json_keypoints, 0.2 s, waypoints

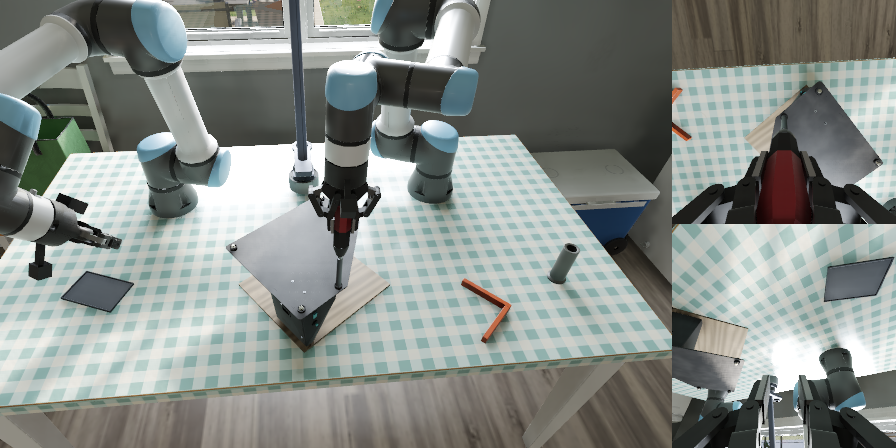R 529 -400 1053, -50 28 -82, -50 -87 1, 29. L 560 67 1091, 1 -3 -100, -6 -100 3, 33. Camera 1165 -7 1638, -74 7 -67, 9 100 1
{"right": {"points": [588.8, -433.8, 1150.8, 540.9, -378.6, 1052.5, 516.4, -421.5, 1052.7]}, "left": {"points": [558.1, 70.2, 1210.6, 558.3, 40.1, 1091.4, 561.2, 93.0, 1089.9]}}

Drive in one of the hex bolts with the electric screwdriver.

{"right": {"points": [589.9, -433.5, 1150.2, 541.3, -378.4, 1052.2, 516.7, -421.2, 1052.7]}, "left": {"points": [559.4, 67.8, 1208.6, 559.9, 54.5, 1088.9, 561.1, 74.5, 1088.4]}}
